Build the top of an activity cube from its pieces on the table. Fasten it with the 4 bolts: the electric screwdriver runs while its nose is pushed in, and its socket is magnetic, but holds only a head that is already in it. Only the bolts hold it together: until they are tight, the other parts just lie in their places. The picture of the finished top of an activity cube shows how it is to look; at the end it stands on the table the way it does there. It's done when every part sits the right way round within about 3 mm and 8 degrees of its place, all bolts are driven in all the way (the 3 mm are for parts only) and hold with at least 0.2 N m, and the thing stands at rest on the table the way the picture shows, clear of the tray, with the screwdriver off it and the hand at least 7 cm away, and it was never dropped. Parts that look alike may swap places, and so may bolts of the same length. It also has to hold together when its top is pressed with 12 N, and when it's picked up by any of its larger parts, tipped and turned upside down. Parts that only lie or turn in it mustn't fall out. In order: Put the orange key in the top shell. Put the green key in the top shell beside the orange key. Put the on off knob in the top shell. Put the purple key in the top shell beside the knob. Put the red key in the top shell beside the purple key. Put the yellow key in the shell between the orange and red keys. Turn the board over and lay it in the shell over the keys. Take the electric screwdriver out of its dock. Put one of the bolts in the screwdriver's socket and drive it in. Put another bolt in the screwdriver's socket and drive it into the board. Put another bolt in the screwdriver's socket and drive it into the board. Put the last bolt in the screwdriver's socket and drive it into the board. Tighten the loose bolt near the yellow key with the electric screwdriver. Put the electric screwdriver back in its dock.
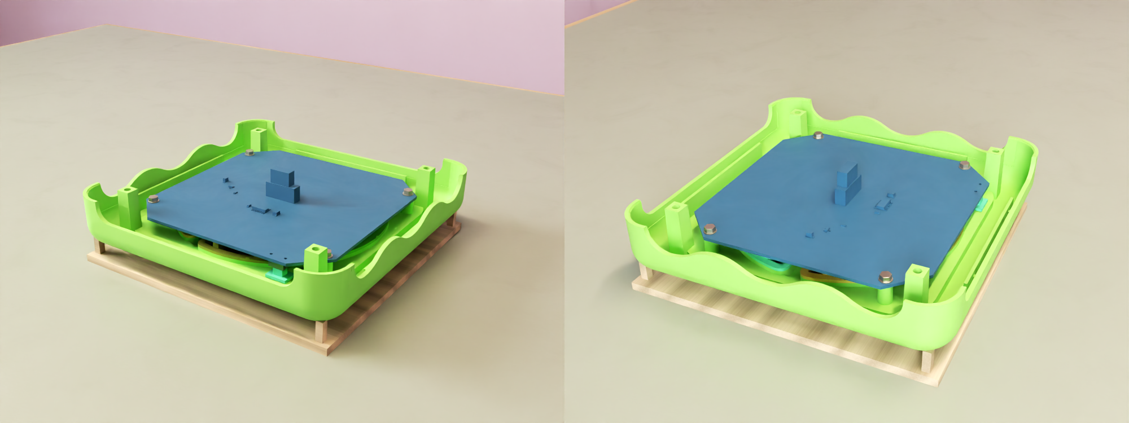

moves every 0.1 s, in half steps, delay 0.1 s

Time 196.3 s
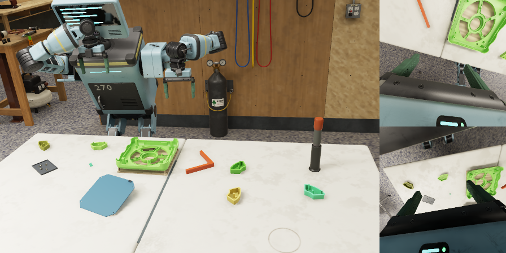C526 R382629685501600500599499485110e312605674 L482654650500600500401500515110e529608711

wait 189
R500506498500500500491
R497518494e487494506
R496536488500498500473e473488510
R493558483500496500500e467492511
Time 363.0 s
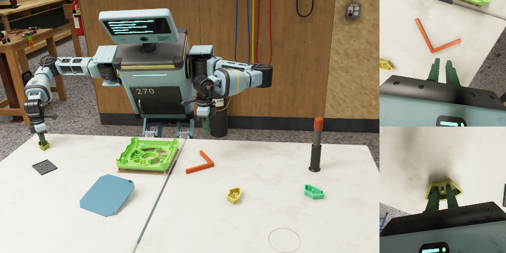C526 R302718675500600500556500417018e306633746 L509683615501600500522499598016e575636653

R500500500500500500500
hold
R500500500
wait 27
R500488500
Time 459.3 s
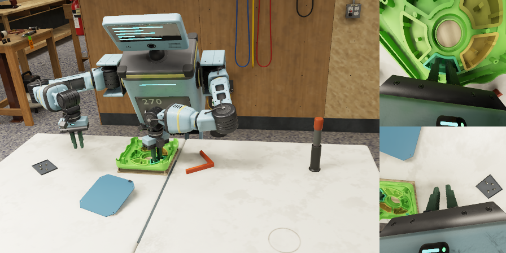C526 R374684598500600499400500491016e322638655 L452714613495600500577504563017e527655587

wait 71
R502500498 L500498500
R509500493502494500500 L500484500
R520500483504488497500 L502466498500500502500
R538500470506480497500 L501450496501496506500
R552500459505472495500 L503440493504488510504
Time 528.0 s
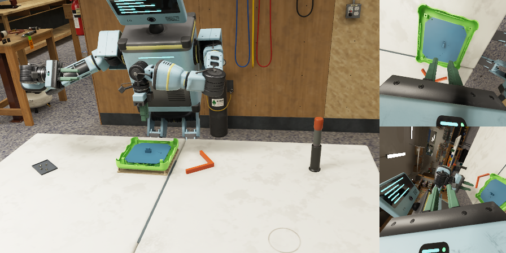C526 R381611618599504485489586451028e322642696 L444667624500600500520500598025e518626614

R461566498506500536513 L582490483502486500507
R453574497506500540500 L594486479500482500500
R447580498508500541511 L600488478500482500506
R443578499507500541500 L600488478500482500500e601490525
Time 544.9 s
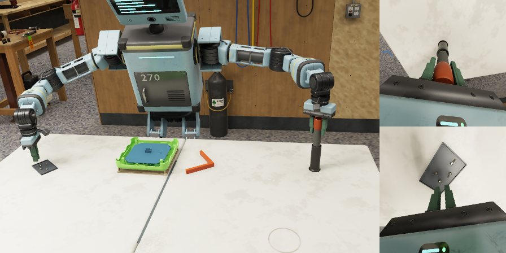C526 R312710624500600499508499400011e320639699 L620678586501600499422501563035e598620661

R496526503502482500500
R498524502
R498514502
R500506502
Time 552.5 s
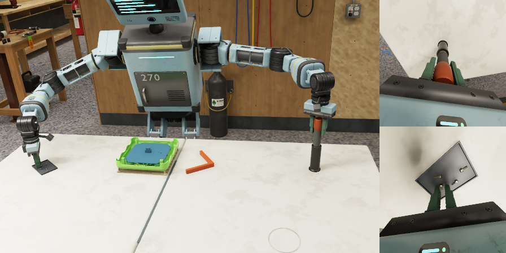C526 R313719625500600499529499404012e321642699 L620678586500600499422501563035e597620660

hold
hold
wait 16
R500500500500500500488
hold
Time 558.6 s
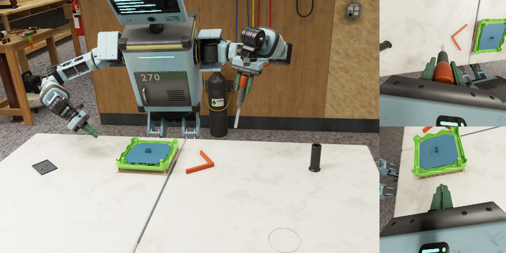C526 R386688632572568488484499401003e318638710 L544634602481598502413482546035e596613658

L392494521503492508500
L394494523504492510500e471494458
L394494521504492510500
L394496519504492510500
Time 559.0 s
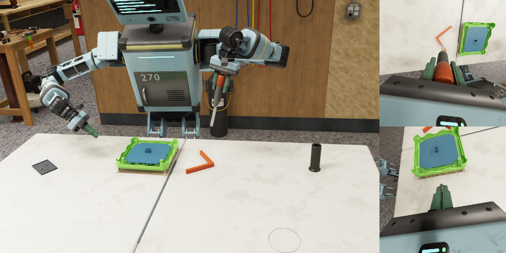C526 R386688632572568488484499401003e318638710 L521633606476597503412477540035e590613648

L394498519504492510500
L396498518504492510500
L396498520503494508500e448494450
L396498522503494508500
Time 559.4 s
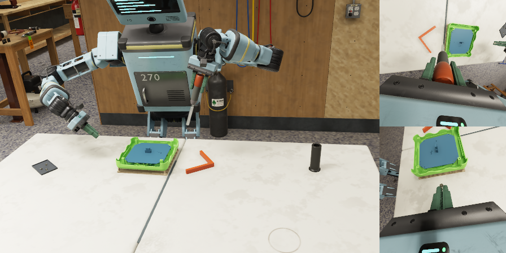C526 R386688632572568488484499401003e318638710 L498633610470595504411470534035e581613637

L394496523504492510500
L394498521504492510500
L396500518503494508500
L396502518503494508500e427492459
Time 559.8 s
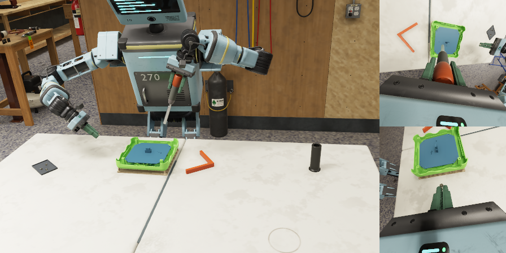C526 R386688632572568488484499401003e318638710 L476633615465593505411465529035e567612626

Re498494498 L396504520505492507500
L398504520505492507500
L398502520504494510500
L396506520504494510500
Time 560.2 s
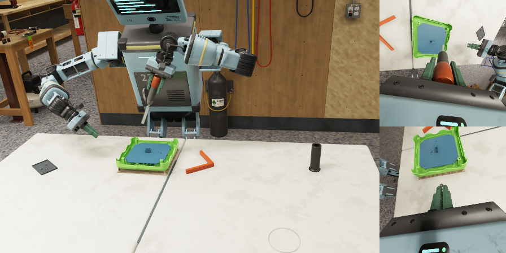C526 R386688632572568488484499401003e318637710 L453634620460591506411460523035e550610618

L394506521503492508500
L394510521503492508500
L396514518503494508500
L402518517505496507500e420504496
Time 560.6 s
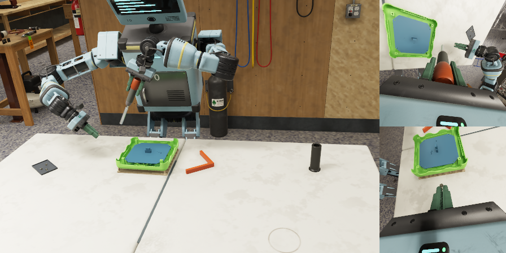C526 R386688632572568488484499401003e318638710 L430636624455589506413454517035e531611614

L409522514503496508500
L427528511501496506500
L449534508
L468532503500498502500
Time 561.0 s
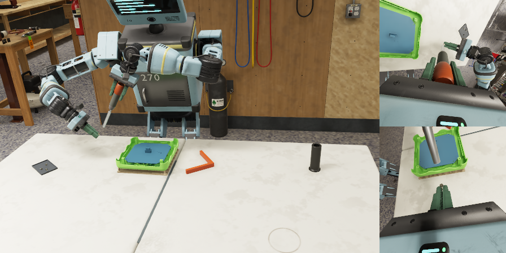C526 R386688632572568488484499401003e318638710 L413642628451587507414451514035e515612614

L482526501
L492514501
hold
hold
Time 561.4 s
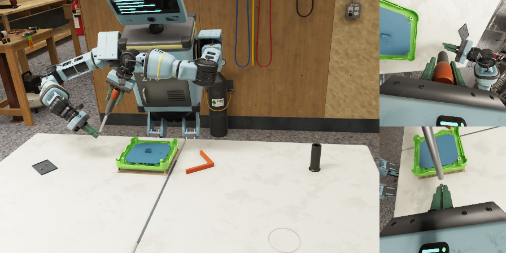C526 R386688632572568488484499401003e318638710 L409646628451587507414450513035e511616614

hold
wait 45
R502498500
R506492497
R507488495
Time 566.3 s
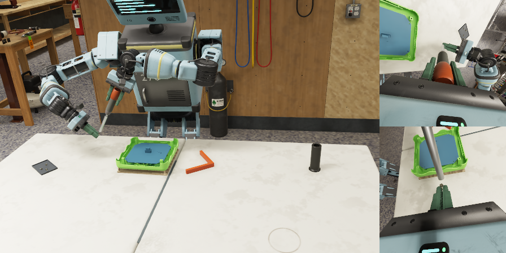C526 R386688632572568488484499401003e318638710 L409647628451587507414451513035e511616614

R507488493
R505488495
R504490497
R504492499 L500498500
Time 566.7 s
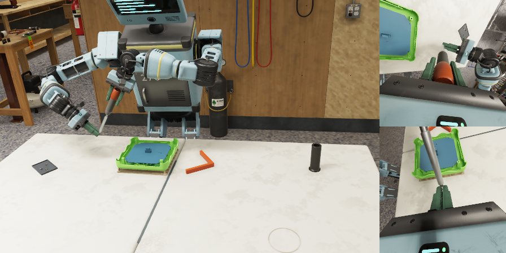C526 R388685631572568488484499401003e318638708 L409647628451587507414451513035e511616614

R504492499
R504492499
R504492499
R506490499
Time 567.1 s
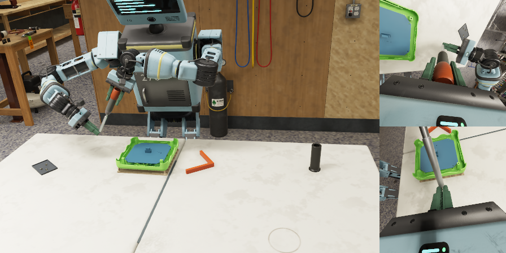C526 R388684631572568488484499401003e318638708 L409646628451587507414450513035e511616614

R506490499
R508488499
R508488499500500498500
R508488499
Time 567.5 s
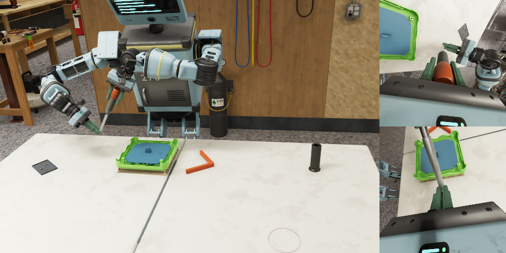C526 R389683631572569488484500401003e318638708 L409646628451587507414450513035e511615614

R506490497
R504492497
R500498500
R500502500
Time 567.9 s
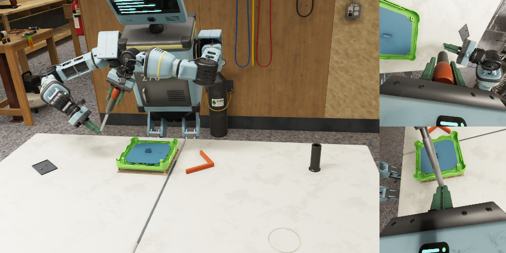C526 R389682631571569488484500401003e318638708 L410646628452587507414451513035e511615614

R500504500
R498504500
R498506502
R498506502
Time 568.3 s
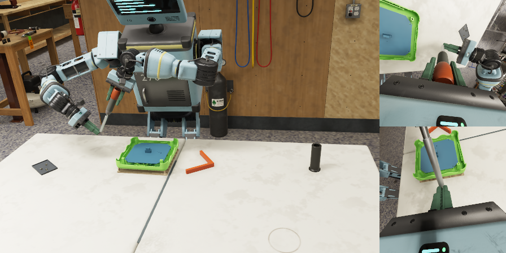C526 R388684631572568488484500401002e318638708 L409646628452587507414451513035e511615614

R498504500
hold
R500504500
hold
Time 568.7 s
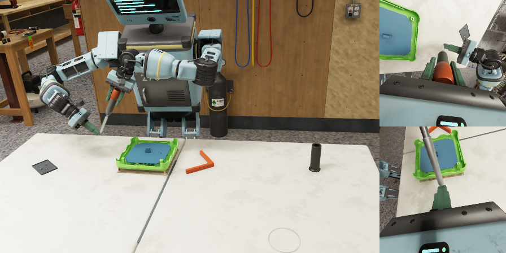C526 R388684631572568488484500401000e318638708 L409647628452588506413452513035e510615614

hold
R502498500
R500500500 L500498500500500500500
hold
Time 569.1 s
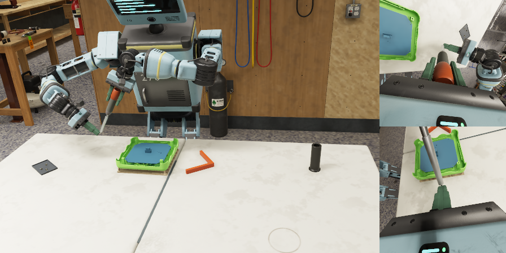C526 R388684631572568488484500401000e318638708 L409647628452588507413452513035e510615614

hold
hold
hold
L500498500500500502500
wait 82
R500498500
R498496500
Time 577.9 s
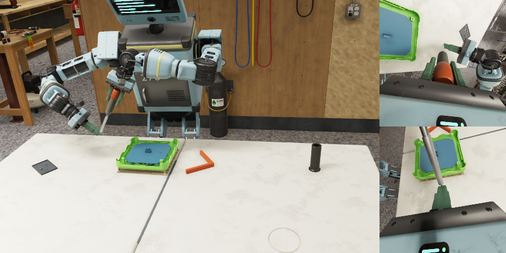C526 R388684631572568488484500401000e318638708 L409647628453588507413452513035e510615614

R496496501
R496496501
R496498501500500500514
R498498500
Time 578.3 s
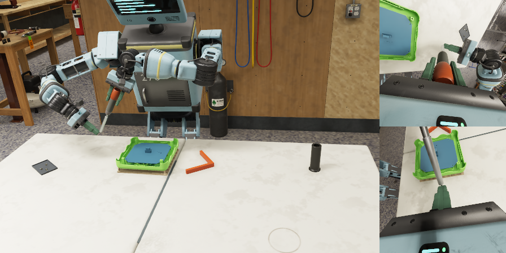C526 R387684631572568488484500401000e318637709 L409647628452587507414451513035e510615614

hold
hold
hold
hold
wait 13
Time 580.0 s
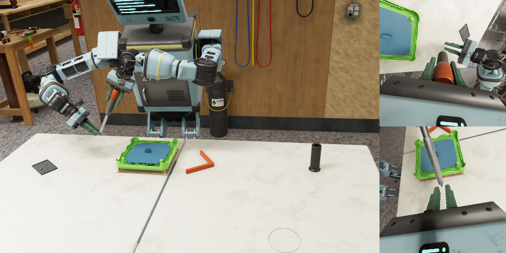C526 R387683631572568488484500401014e318637709 L409647628452587507414452513035e510615614

hold
hold
hold
hold
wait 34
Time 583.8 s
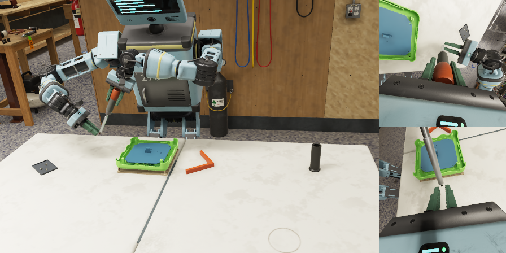C526 R387683631572568488484500401014e318637709 L409647628452587507414452513035e510615614

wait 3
R496496501 L504492499
R486488502 L512480500
R472478504 L524466496500500498500
R459470507502502502500 L537454490497502496500
R444470507509508507500 L553456479495506493500
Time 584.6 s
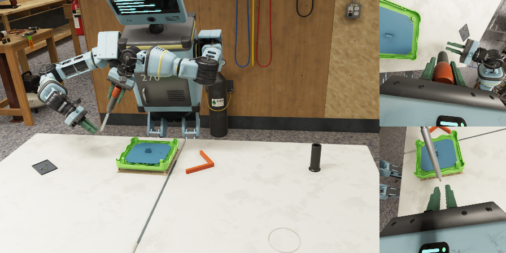C526 R384681632572568488484500401014e317635710 L412643628453588507413452513035e512613614

R432482505518516513500 L570470471494512485500
R425498502523522517500 L581488463491514479500
R425512500525526520500 L585506458490516475500
R427522499528530522503 L586518456490518473500e541484502
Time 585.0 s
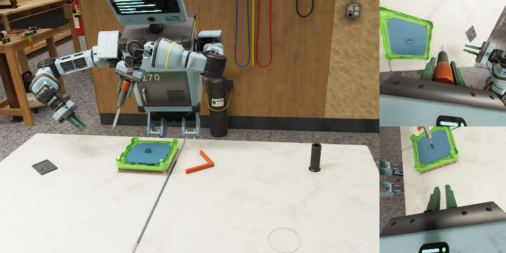C526 R370677633565575488473509404014e316628713 L426637622462592505410462522035e520608614

R431526497526532524500 L584524454489518471500
R432528494524532527497 L582530457491520471500
R430532495524534527500 L582538457492520473500
R430534495522536525500 L576546458494518475500
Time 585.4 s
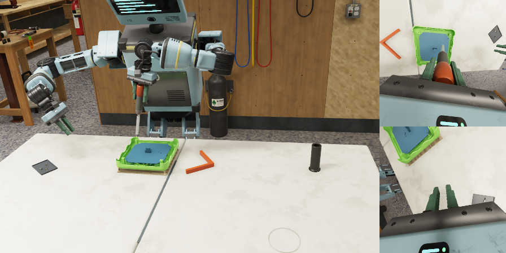C526 R354682632549587491449520416016e316628713 L444642613482598502409483537035e528606614

R434538494520536525500 L565556463495514479500
R436538494518536525500 L546562472498510484500
R437538496515538528500 L524562486498506490500e510522500
R437542498513538528500 L510554496
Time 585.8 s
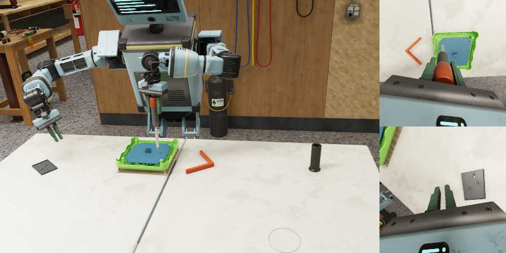C526 R340690631530595495425520437012e316630710 L458654605498600499412498547035e535611614

R439546499510536527500 L502538502
R445552499508536525500 L500522502500500500500
R451558500507532521500 L500508500
R461560498505524517500
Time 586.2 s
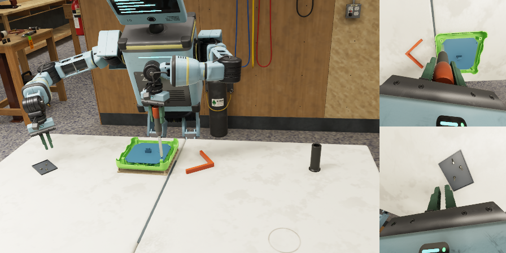C526 R327700630510599497408508462012e317633708 L459663604500600499412501548035e535614614

R473556498502516512500
R486548500501508508500
R494536501
R498522500
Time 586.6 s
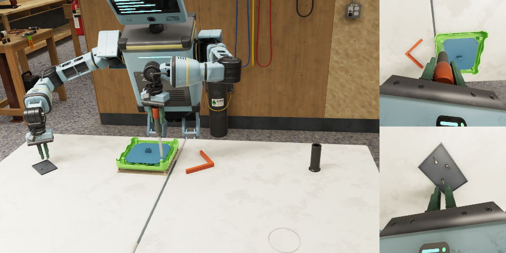C526 R320712630501600500403500474012e319638705 L459663604500600499412501548035e535615614

hold
hold
hold
hold
hold
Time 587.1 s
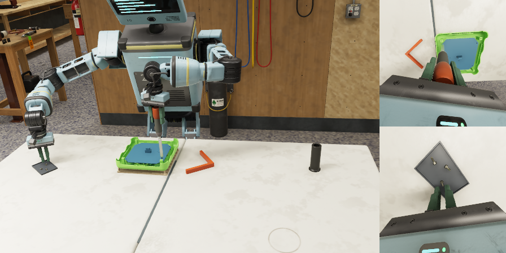C526 R320715630500600500403500474012e319640704 L459663604500600499412501548035e535615614

hold
hold
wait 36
L498502500
L498504500
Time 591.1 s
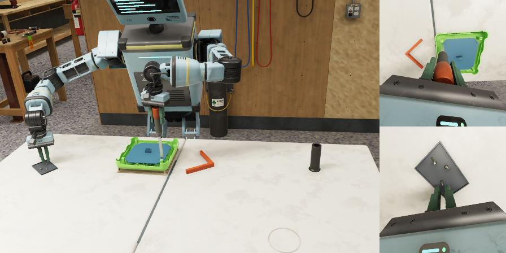C526 R320715630500600500403500474012e319639704 L459663604500600499412501548035e535615614

L498506500
L498504500
L500506500
L500506500
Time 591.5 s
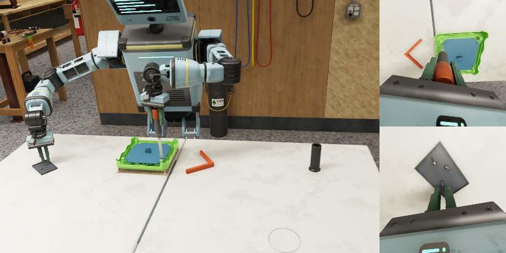C526 R320715630500600500403500474012e319640704 L458665604500600499412501548035e535615614

L500506500
L500504500
L500498500
hold
hold
